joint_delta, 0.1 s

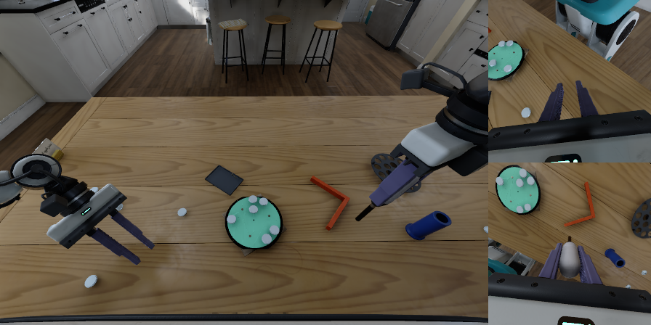R joints 124 70 -111 129 -74 91 36, 333 -279 227, 0 1 -100, 37 -93 -1, 33. L joints 47 78 -69 113 -64 75 -102, 271 244 69, -34 -56 -76, -82 57 -5, 29. Torso joints 342. Base. Head 0 50. Camera 147 0 546, 64 0 -77, 0 -100 0

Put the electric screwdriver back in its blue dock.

R513579504476481557496467 L490547503492491545422505 B500500500
